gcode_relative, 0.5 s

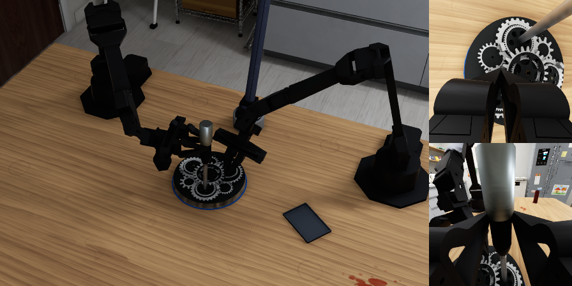R 324 6 190, -16 99 -5, 99 16 5, 29. L 272 44 53, 41 -23 -88, -4 -97 23, 0. Camera 1323 502 1231, -66 -31 -68, -41 91 -1

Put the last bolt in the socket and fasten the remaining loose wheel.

T1 G91 G1 X0.8 Y1.5 Z0.1 A-0.2 B-0.2 C0.0 S18.1
T2 G91 G1 X4.6 Y1.5 Z-0.7
